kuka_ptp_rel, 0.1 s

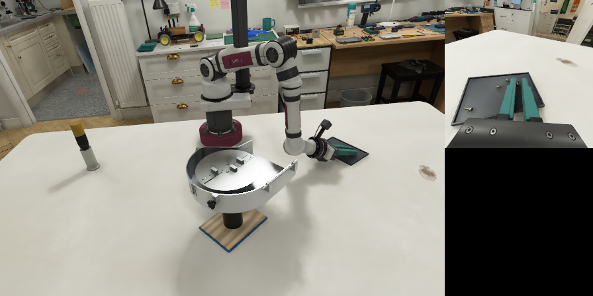R joints -42 66 108 -47 -78 -152, 184 444 17, -30 88 -37, 95 32 0, 12. Camera 993 50 613, -83 -4 -56, 1 100 -9

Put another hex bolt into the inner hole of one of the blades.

PTP_REL {A1 -0.03, A2 0.17, A3 -0.13, A4 0.05, A5 -0.01, A6 -0.04}
